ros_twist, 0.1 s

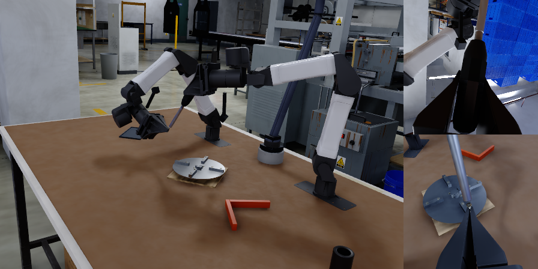R 388 -151 135, -10 92 -39, 97 18 18, 1. L 350 -79 279, 46 -87 -14, 88 47 2, 29. Camera 1032 922 531, -57 -76 -31, -81 58 6

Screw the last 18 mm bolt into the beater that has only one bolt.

right_twist: {linear: {x: -0.007, y: 0.005, z: 0.004}, angular: {x: 0.01, y: 0.02, z: 0.02}}
right_gripper: {position: 0.000}
left_twist: {linear: {x: 0.000, y: 0.000, z: 0.000}, angular: {x: 0.00, y: 0.00, z: 0.00}}
left_gripper: {position: 0.018}
